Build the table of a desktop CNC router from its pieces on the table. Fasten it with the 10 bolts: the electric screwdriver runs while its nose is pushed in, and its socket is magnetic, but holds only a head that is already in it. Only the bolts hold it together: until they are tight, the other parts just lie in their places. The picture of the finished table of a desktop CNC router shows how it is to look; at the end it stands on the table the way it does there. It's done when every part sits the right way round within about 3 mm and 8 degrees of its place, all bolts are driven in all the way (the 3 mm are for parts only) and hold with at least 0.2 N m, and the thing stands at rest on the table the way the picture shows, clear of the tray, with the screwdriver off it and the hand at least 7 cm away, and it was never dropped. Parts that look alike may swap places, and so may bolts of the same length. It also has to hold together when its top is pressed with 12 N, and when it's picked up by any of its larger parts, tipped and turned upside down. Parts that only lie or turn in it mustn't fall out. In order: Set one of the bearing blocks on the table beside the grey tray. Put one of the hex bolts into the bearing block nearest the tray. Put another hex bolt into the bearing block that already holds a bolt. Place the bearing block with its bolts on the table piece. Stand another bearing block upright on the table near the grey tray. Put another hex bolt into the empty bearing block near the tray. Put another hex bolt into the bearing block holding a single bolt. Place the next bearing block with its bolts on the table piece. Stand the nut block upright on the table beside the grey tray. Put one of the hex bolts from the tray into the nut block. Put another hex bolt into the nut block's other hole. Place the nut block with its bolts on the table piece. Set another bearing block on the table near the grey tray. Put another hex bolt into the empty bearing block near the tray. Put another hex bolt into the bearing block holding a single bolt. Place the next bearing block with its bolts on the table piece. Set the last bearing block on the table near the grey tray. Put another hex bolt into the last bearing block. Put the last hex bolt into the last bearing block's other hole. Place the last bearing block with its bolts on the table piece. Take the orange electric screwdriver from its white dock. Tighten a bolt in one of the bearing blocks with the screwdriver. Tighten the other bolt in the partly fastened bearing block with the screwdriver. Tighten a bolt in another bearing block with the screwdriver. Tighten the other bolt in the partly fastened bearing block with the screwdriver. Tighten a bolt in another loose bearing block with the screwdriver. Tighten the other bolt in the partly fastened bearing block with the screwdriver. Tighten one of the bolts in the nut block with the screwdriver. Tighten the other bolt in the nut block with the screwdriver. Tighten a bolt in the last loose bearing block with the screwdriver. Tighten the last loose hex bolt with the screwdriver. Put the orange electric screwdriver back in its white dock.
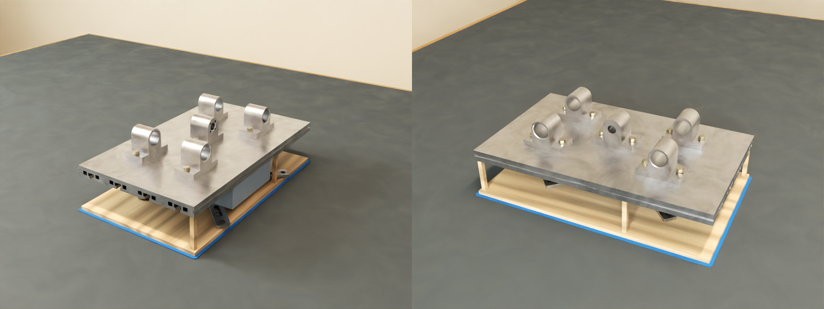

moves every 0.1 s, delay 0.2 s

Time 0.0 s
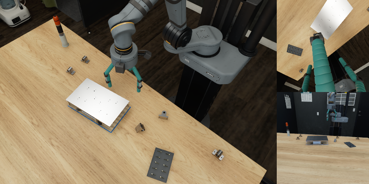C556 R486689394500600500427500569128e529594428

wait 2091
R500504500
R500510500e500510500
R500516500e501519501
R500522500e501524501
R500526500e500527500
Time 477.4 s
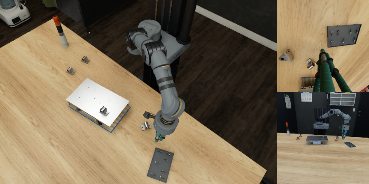C556 R522755360478597497536505407012e520663414

R493503535502481528500
R493504535503480526500
R493507528504484520500
R494511517504490512500
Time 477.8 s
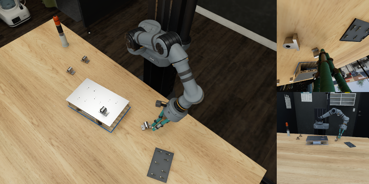C556 R520756373446583489553523418012e531661421

R495512507503496506500
R497508502501499502500
R500504501
hold
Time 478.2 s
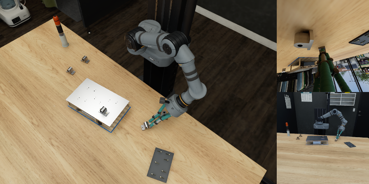C556 R517760380435574484558535427012e539664424

hold
hold
hold
hold
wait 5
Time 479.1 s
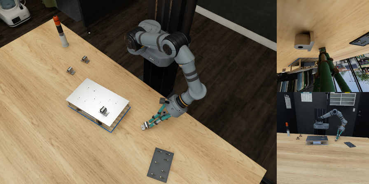C556 R518761380435575484558535427012e539665424

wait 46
R500501500500500501500
R500502501499500502500
hold
hold
R499500500
hold
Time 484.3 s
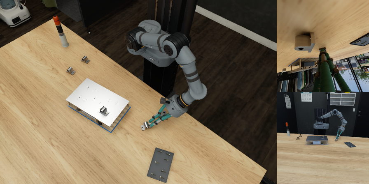C556 R518761380434573484558536426012e540665424

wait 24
R500501500
R500503500
R500505500
R500505500
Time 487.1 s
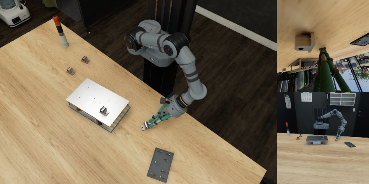C556 R517762380434573484558536426012e540666424

R500504500
hold
hold
hold
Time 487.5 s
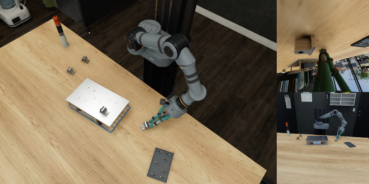C556 R518763380434573484558536426012e540667423

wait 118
R500500500500500500505
hold
R500499500
R500499500
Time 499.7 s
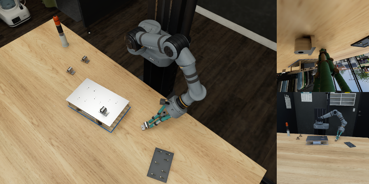C556 R517763380434573484558536426017e540667423

R500498500
R501497500
R503493499
R505488498500501498500
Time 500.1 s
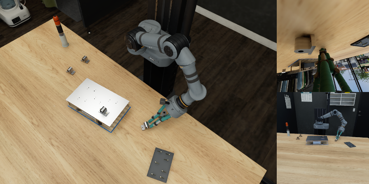C556 R518763380434573484558536426017e540666424

R505487491500507493500
R503492478500515484500
R500497468501521478500
R498499465501521474500
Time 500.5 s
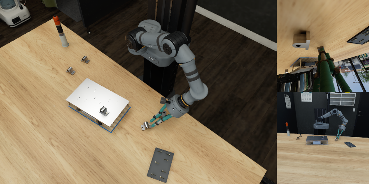C556 R520758375442581490553529420017e536663421

R498499466501519472500
R497498467500518470500
R497498467499516469500
R498499466497514469500
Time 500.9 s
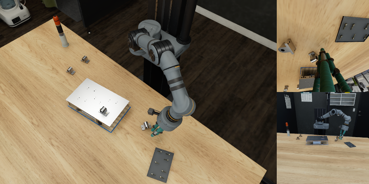C556 R519757363472596504537515408017e524664413

R499500466494513468500
R499500464491512468500
R498500462488510469500
R499501458485509471500
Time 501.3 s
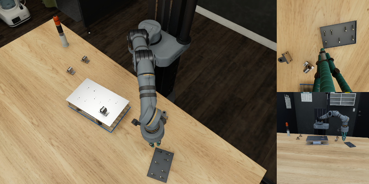C556 R518757348518598500519496402017e505670406

R499504462485508477500
R499509474489506486500
R501511486494503494500
R502508494
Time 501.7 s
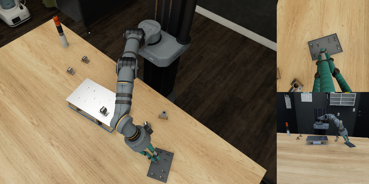C556 R518759332552583477501473404017e487682405

R500505498499500499500
hold
hold
hold
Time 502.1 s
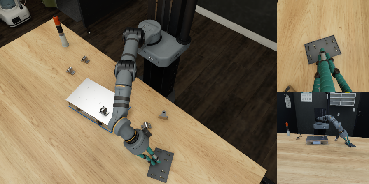C556 R518761330553581475500471404017e486685405

hold
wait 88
R501501499
R502503499500501500500
R503504499
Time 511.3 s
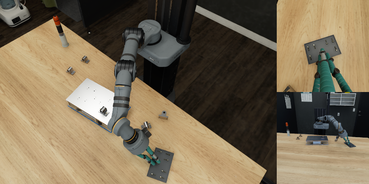C556 R518761330553581475500470404017e486685405

R502504499500501500500
R502505499500501500500
R501504500
R500503500500500500497
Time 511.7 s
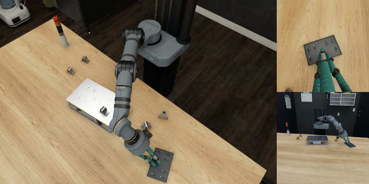C556 R519763330553581474498471404017e487686405

R499502500500500500507
R500502500
hold
R500501500500500500496
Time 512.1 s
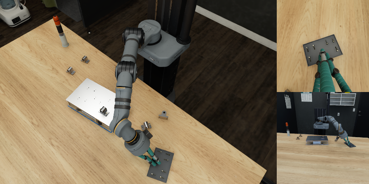C556 R519764330553581474498471404014e486686405

R499499500
R500501500
hold
hold
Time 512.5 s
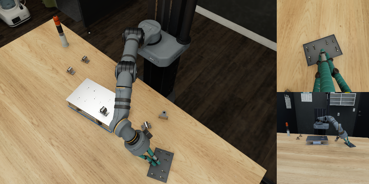C556 R519764330553581474498471404012e486686405

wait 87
R500500500
R500498500
R500493501502502499500
R499487503504505498500
R495484510510511496500
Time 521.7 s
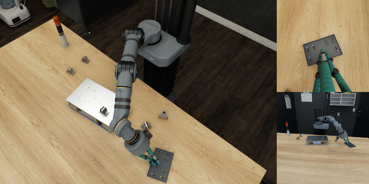C556 R519763330553581474497472404012e486685405

R490485519517517494500
R489489522521521493500
R491494521523522493500
R493498519523522493500
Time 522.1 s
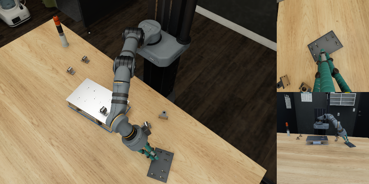C556 R516757336554581478477490403012e485680407

R493500518523522494500
R493499518523522494500
R493499518523522495500
R493500517523522496500
